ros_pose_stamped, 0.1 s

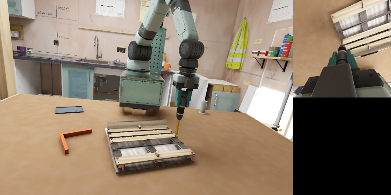R 383 165 953, 0 0 -100, 12 -99 0, 31. Camera 1062 -43 1160, -96 8 -27, 5 99 11
pose: {position: {x: 0.3831, y: 0.1646, z: 0.9532}, orientation: {x: 0.998, y: 0.062, z: -0.001, w: 0.002}}
gripper: {position: 0.0309}

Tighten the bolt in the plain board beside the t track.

pose: {position: {x: 0.3821, y: 0.1650, z: 0.9533}, orientation: {x: 0.998, y: 0.062, z: -0.001, w: 0.002}}
gripper: {position: 0.0002}
